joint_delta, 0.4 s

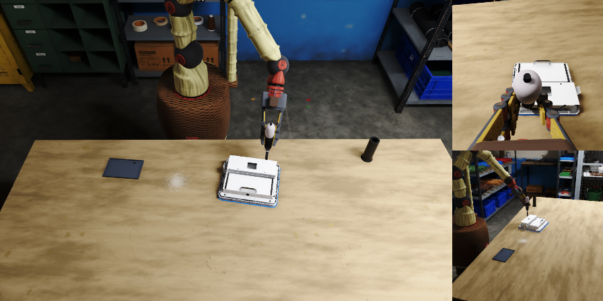R joints -55 -7 40 106 -63 41 112, 459 331 921, 65 -10 -76, -13 -99 2, 29. Torso joints 92. Base. Camera 1373 171 1893, -66 0 -75, 0 100 0

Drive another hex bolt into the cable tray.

R501502503499498496502471
